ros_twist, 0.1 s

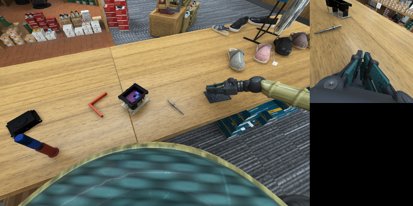R 685 -311 53, 28 81 -52, 95 -32 0, 6. Base. Camera 124 2 656, 59 3 -81, 6 -100 0

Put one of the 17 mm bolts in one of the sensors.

twist: {linear: {x: -0.033, y: 0.199, z: 0.062}, angular: {x: -0.55, y: 0.18, z: 0.04}}
gripper: {position: 0.004}
cmd_vel: {linear: {x: 0.000, y: 0.000}, angular: {z: 0.01}}
